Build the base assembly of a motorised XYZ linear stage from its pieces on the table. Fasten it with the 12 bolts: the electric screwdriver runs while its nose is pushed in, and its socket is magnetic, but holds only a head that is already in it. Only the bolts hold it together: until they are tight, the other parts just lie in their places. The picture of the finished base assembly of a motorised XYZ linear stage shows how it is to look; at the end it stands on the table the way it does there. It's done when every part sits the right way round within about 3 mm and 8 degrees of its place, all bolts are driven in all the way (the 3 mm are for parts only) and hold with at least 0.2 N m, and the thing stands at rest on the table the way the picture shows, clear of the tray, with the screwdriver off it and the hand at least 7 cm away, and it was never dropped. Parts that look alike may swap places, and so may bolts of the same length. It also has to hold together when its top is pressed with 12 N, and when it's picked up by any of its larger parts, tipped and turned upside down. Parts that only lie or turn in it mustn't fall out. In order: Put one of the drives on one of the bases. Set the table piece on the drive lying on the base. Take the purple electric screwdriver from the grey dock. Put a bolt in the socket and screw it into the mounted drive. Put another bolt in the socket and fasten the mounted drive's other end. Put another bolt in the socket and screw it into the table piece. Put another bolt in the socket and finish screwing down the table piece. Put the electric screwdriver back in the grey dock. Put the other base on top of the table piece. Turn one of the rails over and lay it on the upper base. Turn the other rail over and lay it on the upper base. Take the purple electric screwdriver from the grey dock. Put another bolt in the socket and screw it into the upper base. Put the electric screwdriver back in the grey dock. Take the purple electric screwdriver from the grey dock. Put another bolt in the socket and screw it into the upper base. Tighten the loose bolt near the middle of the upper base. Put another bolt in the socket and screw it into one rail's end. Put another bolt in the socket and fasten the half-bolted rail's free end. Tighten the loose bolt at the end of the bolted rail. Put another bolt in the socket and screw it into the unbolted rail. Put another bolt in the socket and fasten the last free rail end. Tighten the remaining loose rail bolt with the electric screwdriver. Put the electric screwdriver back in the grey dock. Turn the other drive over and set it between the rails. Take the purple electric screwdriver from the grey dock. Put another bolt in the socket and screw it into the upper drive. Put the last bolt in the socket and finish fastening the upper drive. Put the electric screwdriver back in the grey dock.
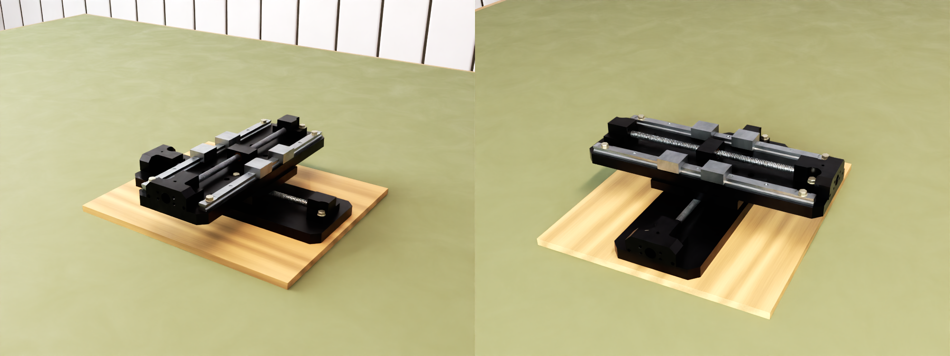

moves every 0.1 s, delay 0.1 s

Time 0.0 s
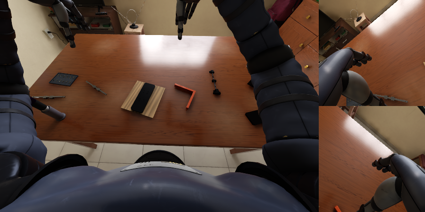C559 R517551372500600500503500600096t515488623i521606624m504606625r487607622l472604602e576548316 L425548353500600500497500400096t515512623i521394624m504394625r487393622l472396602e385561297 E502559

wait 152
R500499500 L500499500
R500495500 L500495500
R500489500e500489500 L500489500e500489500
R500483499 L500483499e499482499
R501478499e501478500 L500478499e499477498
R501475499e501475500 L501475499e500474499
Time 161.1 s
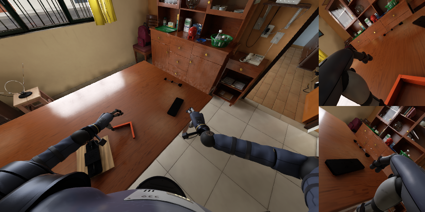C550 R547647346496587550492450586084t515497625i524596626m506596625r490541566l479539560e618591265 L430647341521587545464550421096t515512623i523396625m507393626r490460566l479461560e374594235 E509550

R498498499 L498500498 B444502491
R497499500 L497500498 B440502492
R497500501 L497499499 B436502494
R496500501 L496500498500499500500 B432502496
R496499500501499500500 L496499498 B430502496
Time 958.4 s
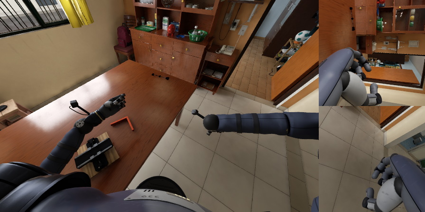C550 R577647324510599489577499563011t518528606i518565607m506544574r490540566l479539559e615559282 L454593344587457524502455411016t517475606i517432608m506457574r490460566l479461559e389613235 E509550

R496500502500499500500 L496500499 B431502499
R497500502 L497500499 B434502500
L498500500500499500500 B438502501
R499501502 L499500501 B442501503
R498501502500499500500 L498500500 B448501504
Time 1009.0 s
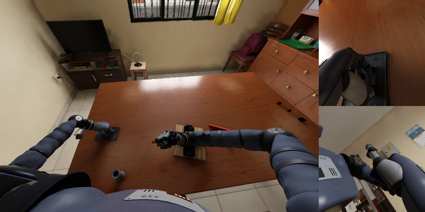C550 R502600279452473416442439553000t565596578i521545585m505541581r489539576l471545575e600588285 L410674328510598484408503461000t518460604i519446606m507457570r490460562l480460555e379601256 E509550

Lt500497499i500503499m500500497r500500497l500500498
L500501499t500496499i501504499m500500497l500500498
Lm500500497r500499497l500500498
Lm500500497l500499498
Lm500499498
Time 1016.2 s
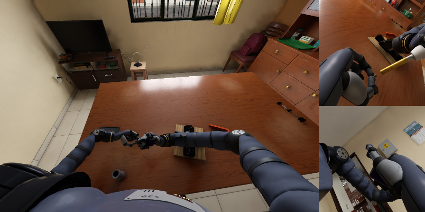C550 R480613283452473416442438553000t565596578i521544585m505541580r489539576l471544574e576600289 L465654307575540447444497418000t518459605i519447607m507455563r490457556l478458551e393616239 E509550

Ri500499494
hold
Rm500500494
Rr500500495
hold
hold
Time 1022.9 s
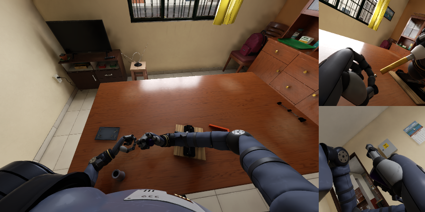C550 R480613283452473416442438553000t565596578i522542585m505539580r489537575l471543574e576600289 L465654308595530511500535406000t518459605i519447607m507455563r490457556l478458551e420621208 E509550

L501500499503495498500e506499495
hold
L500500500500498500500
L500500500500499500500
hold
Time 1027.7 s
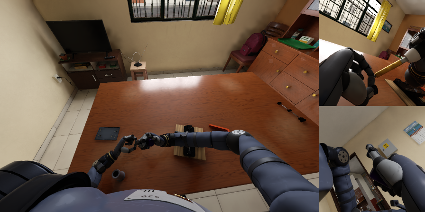C550 R480613283453473416442438553000t565596578i522542584m505539580r489537575l471543574e577600289 L467651307596523517506543410000t517459605i519447607m507455563r490457556l478458551e420621207 E509550

L500500500497501503500
L500499500498503502500
L500500500497504502500
L500500500496506502500
L500499501495508503500
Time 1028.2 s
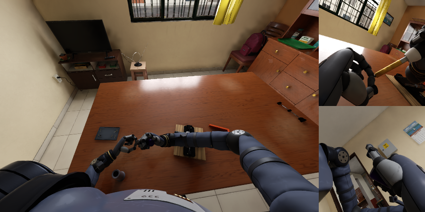C550 R480613283452473416442438553000t565596578i522542584m505539580r489537575l471543574e577600289 L467651307595529512500538408000t517459605i519447607m507455563r490457556l478458551e416619207 E509550

L500499501495509503500
L499499501495509504500
L500500501495509504500
L500499501495509503500
L500499500494509503500
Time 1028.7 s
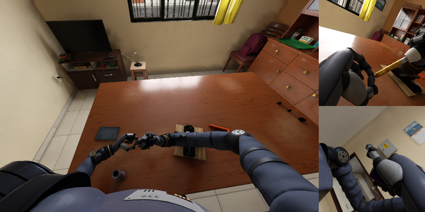C550 R480613283452473416442438553000t565596578i522542584m505539580r489537575l471543574e577600289 L467651307594535494483529406000t517459605i519447607m507455563r490457556l478458551e404617214 E509550

L500499500495509504500
L500499500495509504500
L500500501495509504500
L500500501494509503500
L500500501494509503500t501495497
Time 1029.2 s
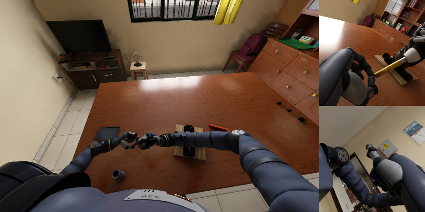C550 R480613283453473416442438553000t565596578i522542584m505539580r489537575l471543574e576600289 L467651306589539476467519407000t518460605i519447607m507455563r490457556l478458551e394614225 E509550

L500500500495509504500
L500500500495509504500
L500500501495509503500
L500500501495509503500
L500499501495508504500
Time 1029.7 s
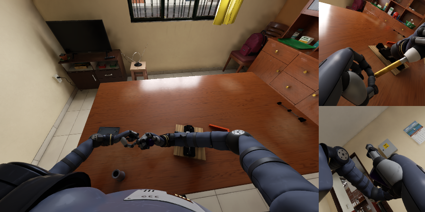C550 R480613283453473416442438553000t565596578i522542584m505539580r489537575l471543574e576600289 L467651306580540456450506414000t518459605i519447607m507455563r490457556l478458551e388611236 E509550

L501499500495508504500
L501500500495509504500
L501500500494509503500
L500499501494509503500
L500499500495509503500
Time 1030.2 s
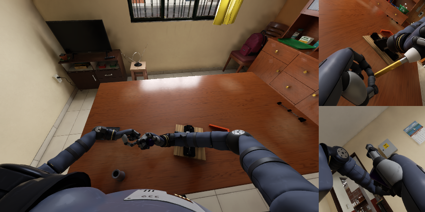C550 R480613283453473416442438553000t565596578i522542584m505539580r489537575l471543574e576600289 L467651305569540440437494423000t518459605i519447607m507455563r490457556l478458551e386610246 E509550

L501499500495509504500
L501500500495509504500
L501500500495509504500
L501500500495509503500
L501499500495509503500
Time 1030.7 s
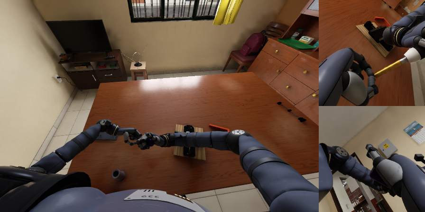C550 R480613283453473416442438553000t565596578i522542584m505539580r489537575l471543574e576600289 L467651305557538427427484434000t518459605i519447607m507455563r490457556l478458551e387610257 E509550

L501499500495509504500
L501500500495509504500
L501500500495509503500
L501500500494509503500
L501500500494509504500
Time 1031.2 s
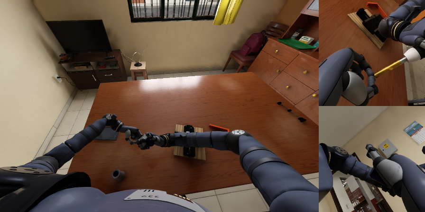C550 R480613283453473416442438553000t565596578i522542584m505539580r489537575l471543574e576600289 L466651305540532414417473451000t518459605i519447607m507455563r490457556l478458551e391610266 E509550

L501500501496507503500
hold
Li501505498
L499501500
L499502500
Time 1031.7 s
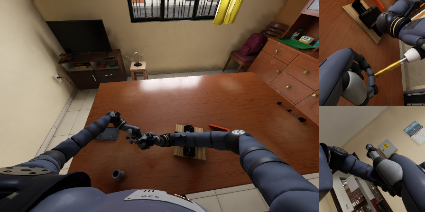C550 R480613283453473416442438553000t565596578i522542584m505539580r489537575l471543574e576600289 L466651305532529410415468459000t518459605i519447607m507455563r490457556l478458551e394611271 E509550

L498504501
L497505501
L497505502
L497505502i501505497
L497505502
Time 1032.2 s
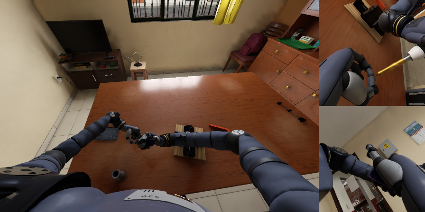C550 R480613283453473416442438553000t565596578i522542584m505539580r489537575l471543574e576601289 L465653306532529410415468459000t518459606i519448607m507455563r490457556l478458551e394611272 E509550

Lt500495498
L500501500
hold
Li500504498
L500499500
hold
Li501505498
Lt501495497
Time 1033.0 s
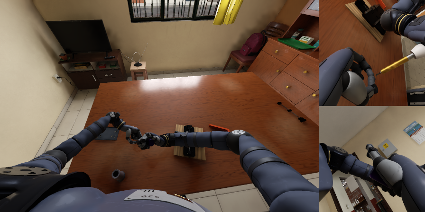C550 R480613283452473416442438553000t565596578i522542584m505539580r489537575l471543574e577600289 L464654306532529410415468459000t518458606i519448607m507455563r490457556l478458551e395612272 E509550

hold
hold
hold
hold
hold
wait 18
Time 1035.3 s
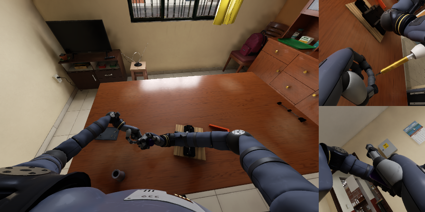C550 R480613283452473416442438553000t565596578i522542584m505539580r489537575l471543574e577600289 L464654306532529410415468459000t518459606i519449607m507455563r490457556l478458551e395611272 E509550

hold
hold
hold
hold
hold
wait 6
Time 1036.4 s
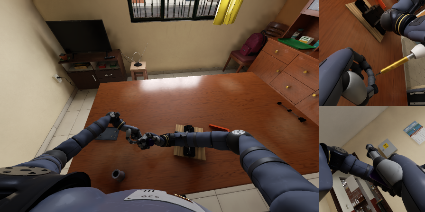C550 R480613283452473416442438553000t565596578i522542584m505539580r489537575l471543574e577600289 L464654306532529410415468459000t518459606i519449607m507455563r490457556l478458551e395611272 E509550

hold
hold
hold
hold
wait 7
R507493498 L502498503501498500500
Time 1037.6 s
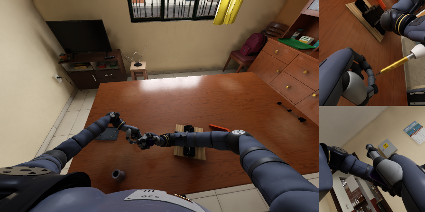C550 R480613283452473416442438553000t565596578i522542584m505539580r489537575l471543574e577600289 L464654306532529410415468459000t518459606i519449607m507455563r490457556l478458551e395611272 E509550

R521481496499502498500 L507494511503495499500
R534477500497504495500 L518489515505492498500t500495497m500500501r500500501l500500501
R542486512495507492500 L534485514507490498500t500498498i500501499m500501504r500502503l501501503
R545497522493508490500 L545486511507489499500t499503500i499496501m500501506r500503507l501502506
R544501526492509490500 L548489510508488499500t500505500i499494501m500501506r500502509
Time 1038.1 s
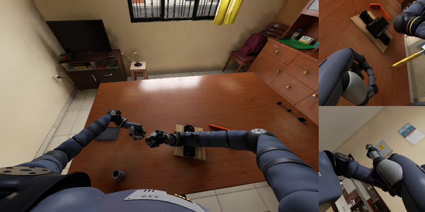C550 R492606284446473421441445559000t565596578i522542584m505539580r489537575l471543574e593593287 L472650312542534416419473448000t518459606i519449607m507455564r490457557l478459552e396613272 E509550

R543501527492509490500 L548493509508488498500t500506501i499493501
R543500527492509490500e532476485 L548496508508487498500r500500504l500500502
R544500526492509491500 L549499508508487499500t500503500i500497500m500500502l500500502
R545501525491509491500 L548501508508487500500t500502500i500498500
R545501525490509491500 L548504508509488500500m499500502l500500501
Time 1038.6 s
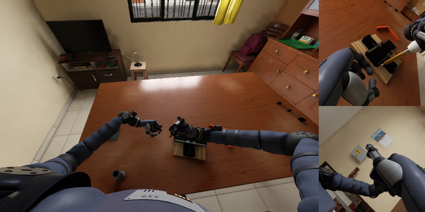C550 R515606299428473436444467576000t565596578i522542584m505539580r489537575l471543574e612581278 L499647318560544433432483429001t518465606i518441608m507456570r490460566l478460558e404619270 E509550

R544501525490509491500 L549507508509488501500m499500503l500500501
R542502524491508492500 L549511508508487501500
R539503523491508493500e513483488 L548514508508487501500m500500502l501501501
R530506518493507494500 L544517507508489501500
R516511509 L539517506507490502500
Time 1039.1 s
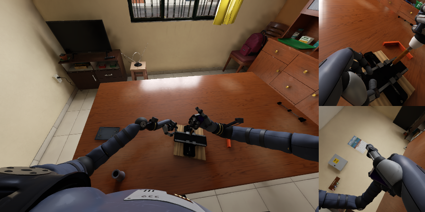C550 R538608313415475453454490588000t565596578i522542584m505539579r489537575l471543574e623571269 L525652323572553455450494414003t518466606i518440608m506457574r490460566l478461559e420626269 E509550

R504512502499501499500r500500495 L529516504505492502500
L515514502
L503512501
hold
R499500500500499499500
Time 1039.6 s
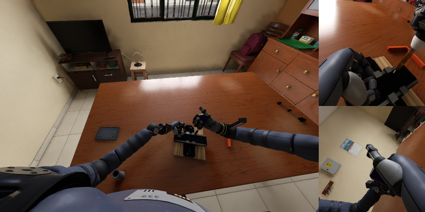C550 R542612316413476457457494590000t565596578i522542584m505539579r489537575l471543574e623572268 L538659326575557467459500409003t518466606i518440608m506457574r490460566l480461559e432629267 E509550

Ll499500500
hold
hold
Ll499500501
hold
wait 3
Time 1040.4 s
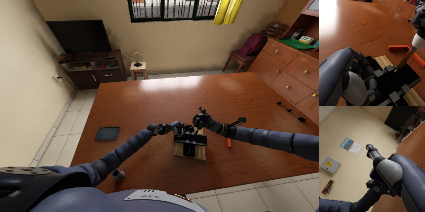C550 R542612316413476457457495590000t565596578i522542584m505539579r489537575l471543574e623572269 L538659326575558467459500409003t518466606i518440608m506457574r490460566l479461559e432630267 E509550

hold
Ll500499501
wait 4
Ll500501501
hold
hold
Ll499500501
L500502498
hold
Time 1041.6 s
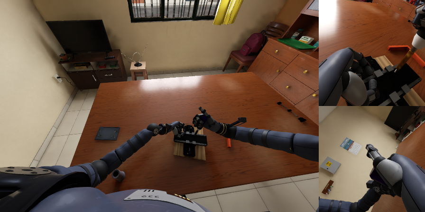C550 R542612316413476457457495590000t565596578i522542584m505539579r489537575l471543574e623572269 L538659326575558467459500409003t518466606i518440608m506457574r490460566l479461560e432629267 E509550

hold
hold
hold
hold
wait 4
Ll500501500
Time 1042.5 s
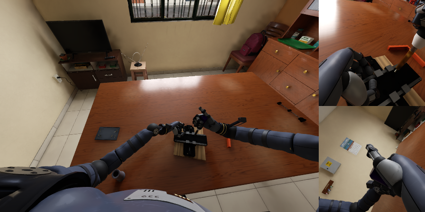C550 R542612316413476457457495590000t565596578i522542584m505539579r489537575l471543574e623572269 L538659326575558467459500409003t518466606i518440608m506457574r490460566l479461560e432630267 E509550

hold
hold
hold
Ll500499500
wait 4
Ll499500501
hold
hold
hold
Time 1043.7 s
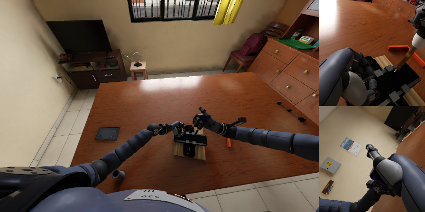C550 R542612316413476457457495590000t565596578i522542584m505539579r489537575l471543574e623572269 L538659326575558467459500409003t518466606i518440608m506457574r490460566l479461559e432630267 E509550

Ll500501501
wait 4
Ll499500501
hold
hold
hold
R498502499
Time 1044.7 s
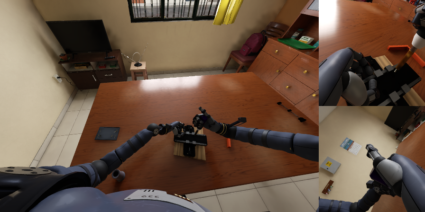C550 R542612316413476457457495590000t565596578i522542584m505539579r489537575l471543574e623572269 L538659326575558467459500409003t518466606i518440608m506457574r490460566l479462560e432630267 E509550

R497505498
R497508498 Ll499499501
R499508499
R500505500
hold
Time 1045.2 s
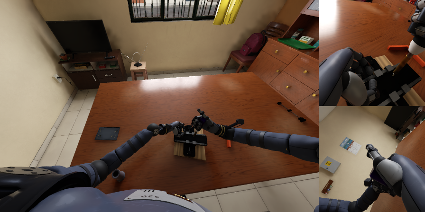C550 R541615316413476457457495590000t565596578i522542584m505539579r489537575l471543574e622574269 L538659326575558467459500409003t518466606i518440608m506457574r490460566l478461560e432630267 E509550

Ll501500500
hold
hold
hold
hold
hold
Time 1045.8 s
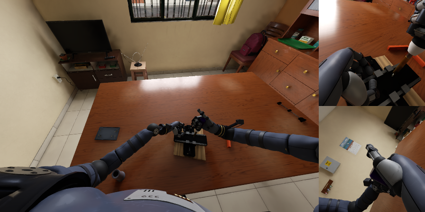C550 R541616316413476457457495590000t565596578i522542584m505539579r489537575l471543574e622574269 L538659326575558467459500409003t518466606i518440608m506457574r490460566l479460560e432630267 E509550

hold
hold
Ll499501501
hold
hold
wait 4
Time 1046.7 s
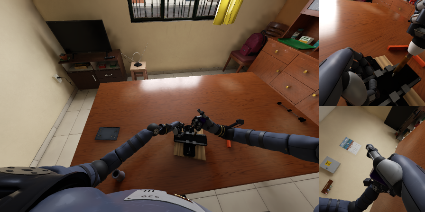C550 R541615316413476457457495590000t565596578i522542584m505539579r489537575l471543574e622574269 L538659326575558467459500409003t518466606i518440608m506457574r490460566l479461560e432630267 E509550

hold
hold
Ll499500500
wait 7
Ll499501500
hold
hold
hold
Ll499500501
hold
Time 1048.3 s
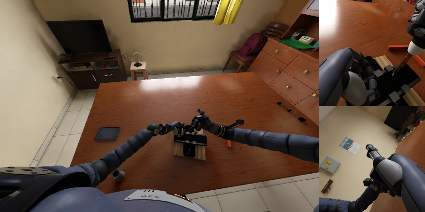C550 R541615316413476457457495590000t565596578i522542584m505539579r489537575l471543574e622574269 L538659326575558467459500409003t518466606i518440608m506457574r490460566l478462559e432630267 E509550

hold
Ll499500501
hold
Ll499500501
hold
Ll499500501
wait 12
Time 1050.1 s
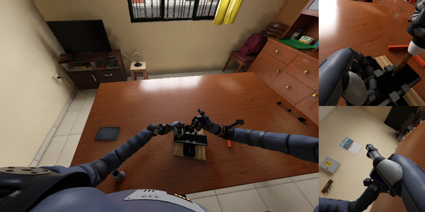C550 R541615316413476457457495590000t565596578i522542584m505539579r489537575l471543574e622574269 L538659326575558467459500409003t518466606i518440608m506457574r490460566l476462560e432630267 E509550

R500501500
R500502500
R500502500
R501501500
R502501500 Ll499500500
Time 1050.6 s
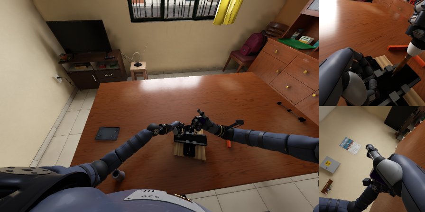C550 R541616316413476457457495590000t565596578i522542584m505539579r489537575l471543574e621575270 L538659326575558467459500409003t518466606i518440608m506457574r490460566l477462560e432630267 E509550

R502502500
R502502500
hold
R501501500
R500501500 Ll499500501
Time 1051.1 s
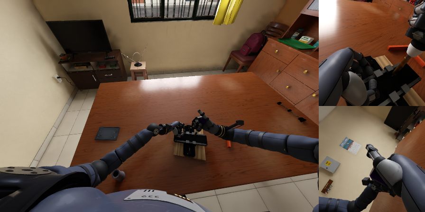C550 R542617315413476457456495590000t565596578i522542584m505539579r489537575l471543574e621575269 L538659326575558467459500409003t518466606i518440608m506457574r490460566l476462559e432630267 E509550

hold
hold
hold
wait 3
R500500500
R500501500
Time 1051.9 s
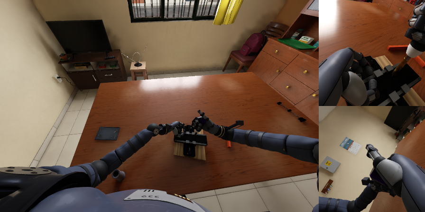C550 R542617315413476456456495590000t565596578i522542584m505539579r489537575l471543574e621575270 L538659326575558467459500409003t518466606i518440608m506457574r490460566l476462560e432630267 E509550

R499502500
hold
R500501499
R500500499 Ll500500501
hold
hold
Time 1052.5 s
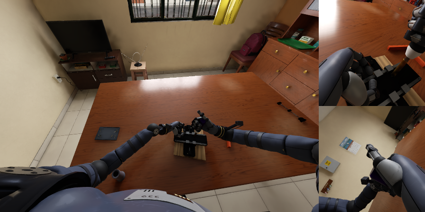C550 R541618315413476456456494590000t565596578i522542584m505539579r489537575l471543574e621576270 L538659326575558467459500409003t518466606i518440608m506457574r490460566l476462560e432630267 E509550

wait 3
R500500500
R500501500
R500502500
R500502500
R500502500
R500502500
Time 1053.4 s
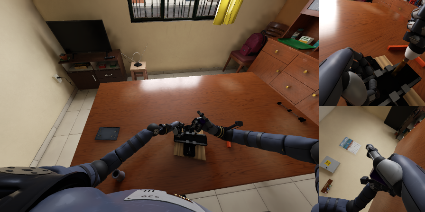C550 R541619315413476456456494590000t565596578i522542584m505539579r489537575l471543574e620576270 L538659326575558467459500409003t518466606i518440608m506457574r490460566l476462560e432630267 E509550

R499503499
R499504499
R499505499
R500505499
hold
